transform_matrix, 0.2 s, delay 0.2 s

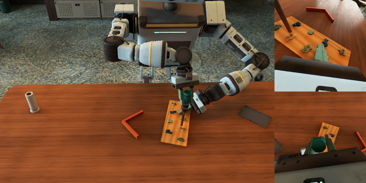R 560 35 197, 40 11 -91, 26 -97 0, 33. L 446 47 22, 15 -85 -50, -98 -17 -1, 0. Base. Camera 1350 -199 893, -78 1 -63, 2 100 0
right matrix: 0.881 0.258 0.398 0.560 0.234 -0.966 0.108 0.035 0.412 -0.002 -0.911 0.197; gripper: 0.033
left matrix: 0.079 -0.985 0.155 0.446 -0.495 -0.174 -0.851 0.047 0.865 -0.009 -0.501 0.022; gripper: 0.000
base: 0.000 0.000 0.000

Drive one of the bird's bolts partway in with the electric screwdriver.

right matrix: 0.880 0.258 0.398 0.561 0.234 -0.966 0.109 0.035 0.412 -0.003 -0.911 0.194; gripper: 0.000
left matrix: 0.094 -0.985 0.145 0.444 -0.520 -0.172 -0.837 0.050 0.849 0.003 -0.528 0.008
